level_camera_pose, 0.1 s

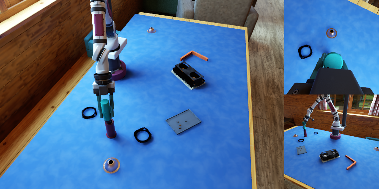R -142 661 547, 4 90 -44, -100 0 -9, 33. Camera 814, 0 71 71, 100 0 0
R465665387504590456400500491033

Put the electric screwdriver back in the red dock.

R465665387504590456400500491000
